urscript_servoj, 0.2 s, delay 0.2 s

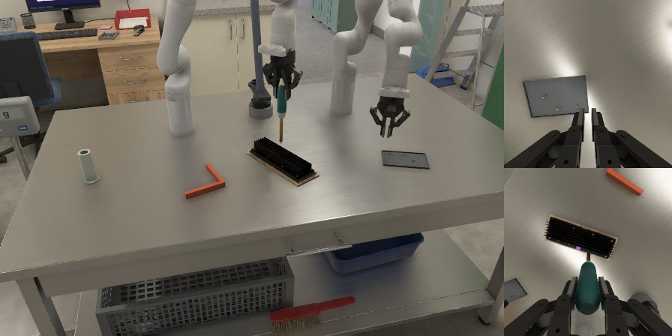R joints 49 20 2 95 -1 65 -93, 350 -11 244, 0 0 -100, -72 -70 0, 31. L joints -11 26 -13 118 6 34 22, 442 325 108, 5 -4 -100, -47 -88 1, 10. Camera 1579 -364 778, -82 17 -54, 21 98 -2
servoj([0.8500, 0.3450, 0.0262, 1.6494, -0.0105, 1.1407, -1.6226]) # right
rq_move(164) # right
servoj([-0.1885, 0.4495, -0.2232, 2.0554, 0.1099, 0.5959, 0.3921]) # left
rq_move(225) # left

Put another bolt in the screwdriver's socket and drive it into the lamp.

servoj([0.8497, 0.3440, 0.0261, 1.6484, -0.0109, 1.1422, -1.6222]) # right
rq_move(255) # right
servoj([-0.0758, 0.4694, -0.0489, 2.0482, 0.0392, 0.5890, 0.0016]) # left
